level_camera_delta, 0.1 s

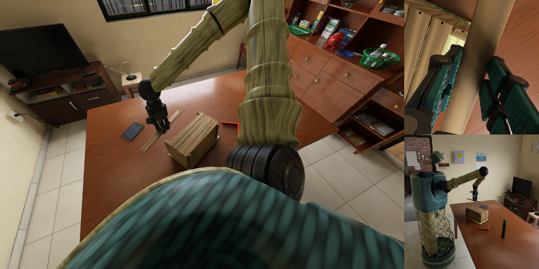R -208 574 465, -1 100 0, -87 0 49, 31. Base. Head -50 54. Camera 817, 0 81 59, 100 0 0

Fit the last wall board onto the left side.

R539512536500506499496 B500500500
